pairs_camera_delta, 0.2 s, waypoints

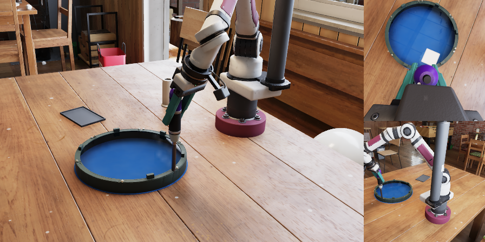R -22 -8 1002, -35 68 64, 69 -28 67, 30. Camera 585, 3 -91 -41

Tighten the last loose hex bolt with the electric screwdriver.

position x=-1 y=+2 z=+2 rotation rx=+0.1 ry=+0.0 rz=+0.4 grip=-30
